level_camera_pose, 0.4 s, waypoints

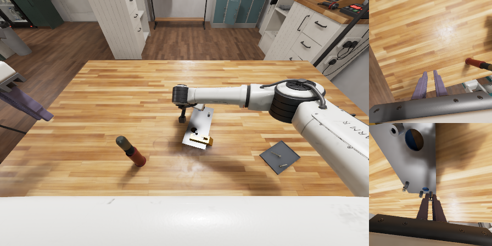R 70 489 465, 31 76 57, -88 2 47, 11. L -442 300 238, 0 100 0, 99 0 -14, 20. Base. Head 0 55. Camera 532, 0 82 57, 100 0 0
R517622366531576557412502547011 L390575310500600500599500486020 B500500500 E500500

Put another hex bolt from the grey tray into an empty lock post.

R517623366532576557412502547007 L389575310
